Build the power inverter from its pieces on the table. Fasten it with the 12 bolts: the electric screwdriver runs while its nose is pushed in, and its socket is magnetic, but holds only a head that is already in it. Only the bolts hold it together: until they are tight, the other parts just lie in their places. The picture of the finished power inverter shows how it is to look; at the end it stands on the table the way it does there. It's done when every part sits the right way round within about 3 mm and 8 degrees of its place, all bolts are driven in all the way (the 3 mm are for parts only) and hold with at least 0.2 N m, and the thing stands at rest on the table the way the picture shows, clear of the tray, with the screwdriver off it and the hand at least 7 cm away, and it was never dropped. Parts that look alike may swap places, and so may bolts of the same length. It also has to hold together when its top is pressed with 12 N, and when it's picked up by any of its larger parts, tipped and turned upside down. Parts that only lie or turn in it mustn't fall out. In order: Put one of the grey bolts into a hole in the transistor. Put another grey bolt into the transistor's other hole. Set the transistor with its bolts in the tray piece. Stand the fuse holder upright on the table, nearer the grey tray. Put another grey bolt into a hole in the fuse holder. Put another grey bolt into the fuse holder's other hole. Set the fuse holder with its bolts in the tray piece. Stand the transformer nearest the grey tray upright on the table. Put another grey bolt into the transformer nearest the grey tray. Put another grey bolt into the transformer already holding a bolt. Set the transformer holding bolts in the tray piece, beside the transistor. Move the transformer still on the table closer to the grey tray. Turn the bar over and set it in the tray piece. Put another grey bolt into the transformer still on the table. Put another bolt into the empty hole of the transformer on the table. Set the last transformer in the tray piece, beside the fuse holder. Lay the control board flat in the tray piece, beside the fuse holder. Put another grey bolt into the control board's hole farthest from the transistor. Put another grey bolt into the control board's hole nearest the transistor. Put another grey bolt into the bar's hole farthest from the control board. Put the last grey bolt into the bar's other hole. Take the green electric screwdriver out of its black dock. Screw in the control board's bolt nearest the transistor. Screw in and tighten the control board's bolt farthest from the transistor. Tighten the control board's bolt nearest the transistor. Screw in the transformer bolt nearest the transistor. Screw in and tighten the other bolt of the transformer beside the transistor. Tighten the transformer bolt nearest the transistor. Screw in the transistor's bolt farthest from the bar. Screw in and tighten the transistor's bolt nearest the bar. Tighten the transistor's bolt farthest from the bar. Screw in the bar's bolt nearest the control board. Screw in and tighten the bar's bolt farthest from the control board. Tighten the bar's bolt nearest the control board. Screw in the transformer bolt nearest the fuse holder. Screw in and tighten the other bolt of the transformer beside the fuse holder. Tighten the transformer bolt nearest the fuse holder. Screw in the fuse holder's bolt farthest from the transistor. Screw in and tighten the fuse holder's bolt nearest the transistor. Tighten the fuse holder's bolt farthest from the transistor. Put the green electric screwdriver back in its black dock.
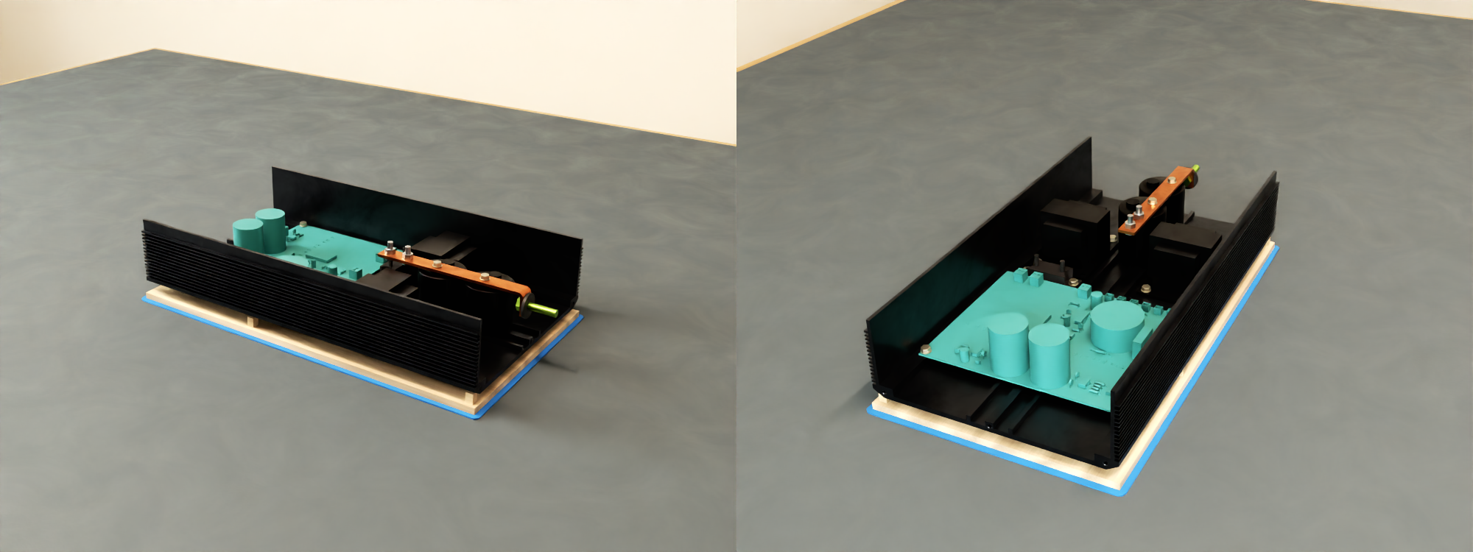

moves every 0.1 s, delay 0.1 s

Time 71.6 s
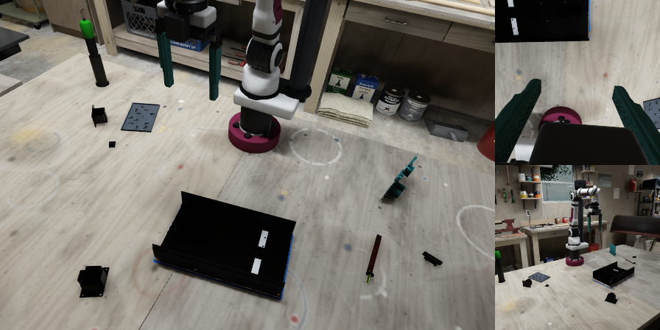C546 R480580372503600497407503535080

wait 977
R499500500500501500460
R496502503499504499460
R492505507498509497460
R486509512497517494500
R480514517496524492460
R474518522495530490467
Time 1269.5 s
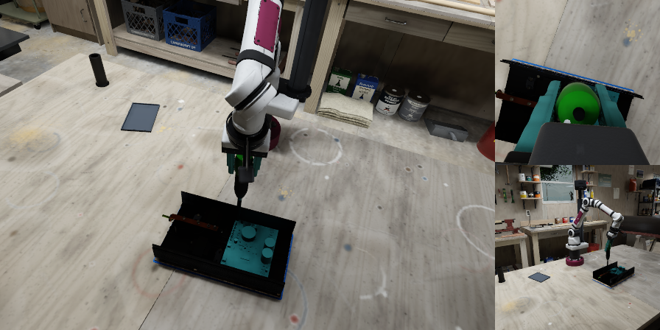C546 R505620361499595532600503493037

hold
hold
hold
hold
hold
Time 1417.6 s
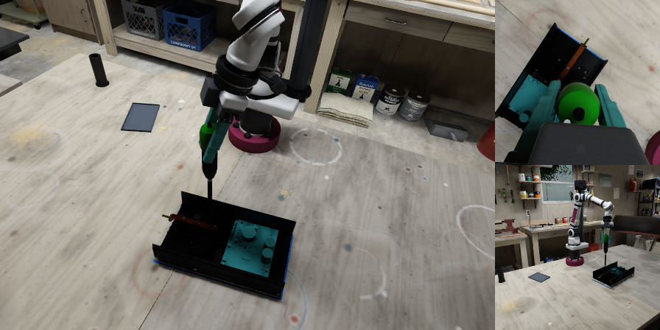C546 R490599352470595489473503596037

R518491486
R511497491
R505499496
hold
hold
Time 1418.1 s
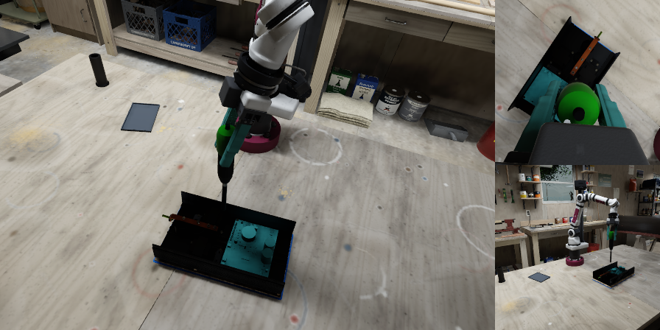C546 R495597348470595489473503596037

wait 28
R499500500
R494501500
R487503500
R479507500
R473511501499500499500
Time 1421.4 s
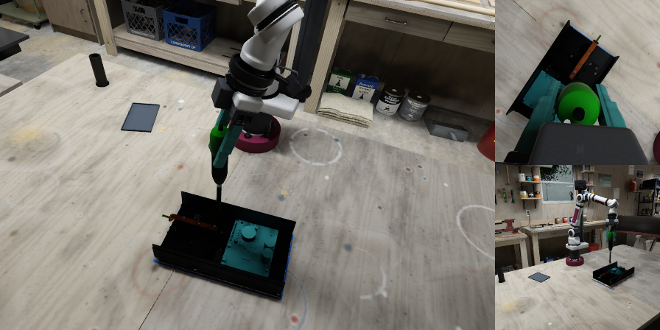C546 R490599348471595489473503596037

R470513503498500497500
R472514505497500496500
R478512507496500495500
R484511508495500494500
R489509507496500494500
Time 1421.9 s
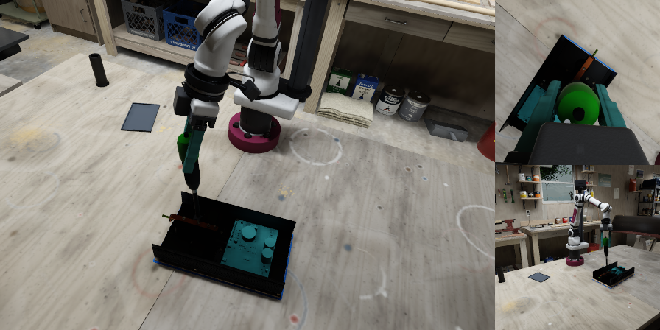C546 R477606351479596482473512596037

R493508506497500496500
R496506504498500498500
R498504502499500499500
R500502500
R501501500
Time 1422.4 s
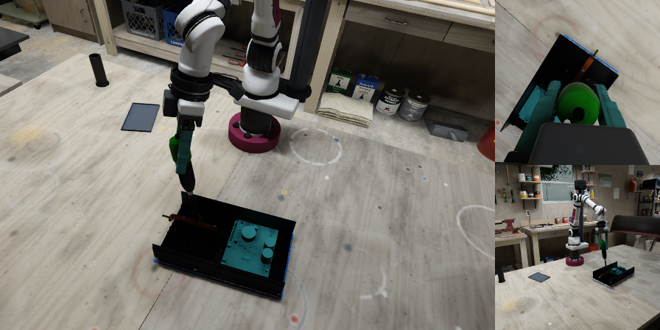C546 R475609352483596479474516595037

hold
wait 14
R500500500
R501501499
R501501499
R501501500
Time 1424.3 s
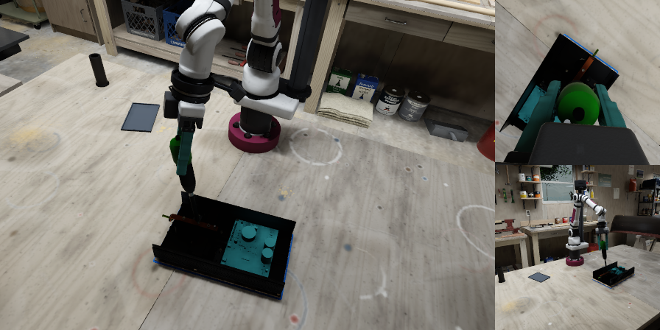C546 R475610352483596479474516595037

R500501500
R500501500
R500502500
R501503500
R501504500
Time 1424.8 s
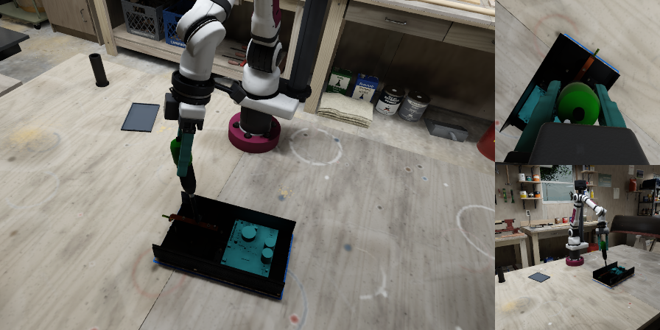C546 R475611352483596479474517595037

R501503499
R503502498501500501500
R505501496502500503500
R506500496502500503500
R506500496502500503500
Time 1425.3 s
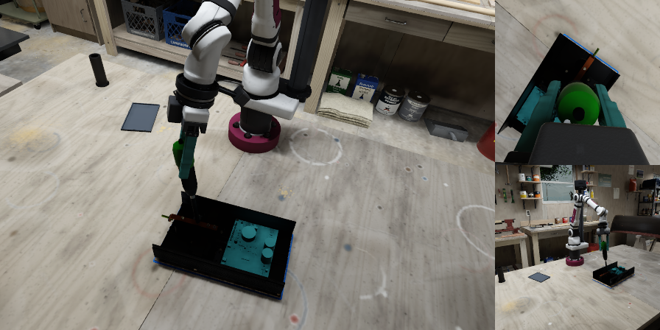C546 R477611351480596481473513596037

R506501496502500503500
R506501496502500503500
R506501496503500503500
R506501496503500503500
R506501496502500503500
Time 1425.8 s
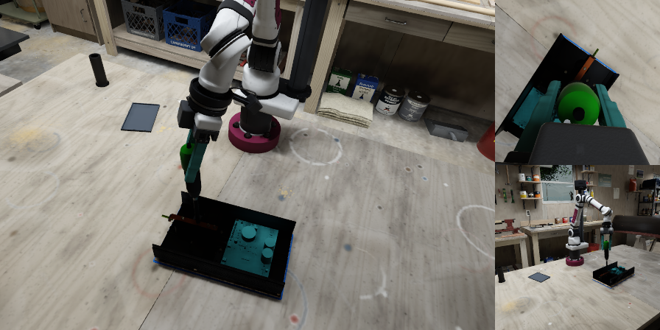C546 R480611349473595486473506596037

R505501496502500502500
R502500497
R501500498
R501500498
R502500499
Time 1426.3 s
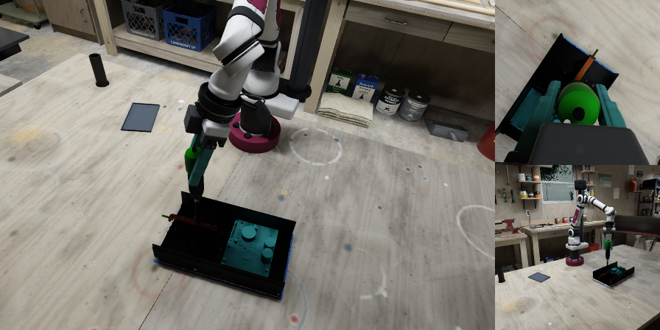C546 R481610347470595489473502596037

R503500501
hold
R501501502
R500501502
R500501502
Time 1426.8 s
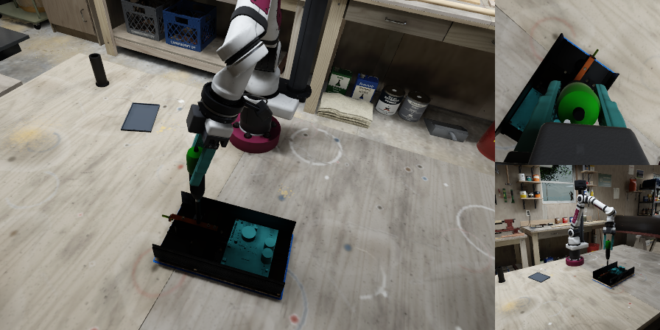C546 R482610348470595488473503596037

R499501501
hold
R499500500
R499500499
R499500498
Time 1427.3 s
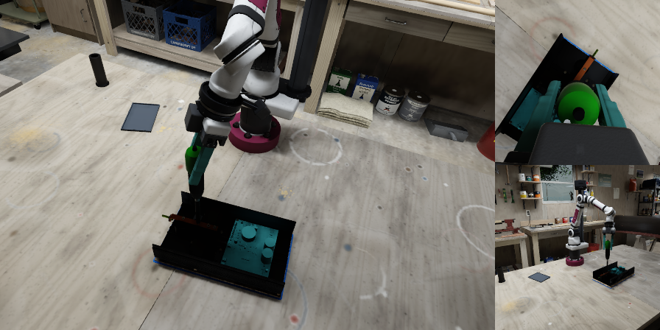C546 R481610348471595488473504596037

R500500498
hold
R502500499
hold
R502500500
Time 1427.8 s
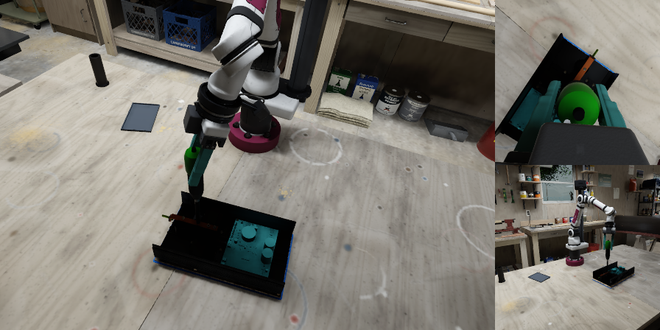C546 R481610347470595489473502596037

hold
R501500501
hold
hold
R500500500
